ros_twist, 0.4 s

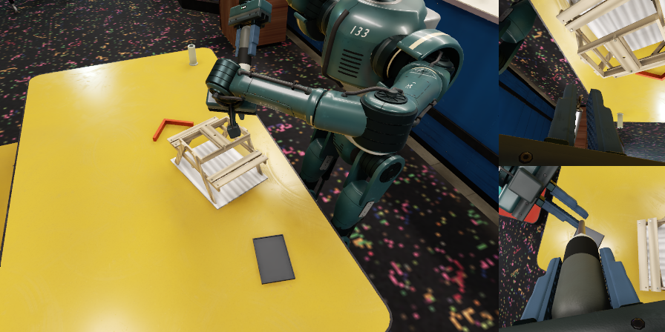R 375 -54 488, 36 61 -71, 46 -77 -43, 36. L 439 52 380, -29 -50 -82, 86 -50 1, 11. Base. Camera 667 712 885, -26 -66 -70, -93 37 0

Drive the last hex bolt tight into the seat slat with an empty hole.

right_twist: {linear: {x: -0.008, y: -0.008, z: -0.001}, angular: {x: -0.04, y: 0.02, z: 0.00}}
right_gripper: {position: 0.000}
left_twist: {linear: {x: 0.005, y: 0.020, z: -0.010}, angular: {x: 0.00, y: -0.02, z: -0.02}}
left_gripper: {position: 0.010}
cmd_vel: {linear: {x: 0.000, y: 0.000}, angular: {z: 0.000}}
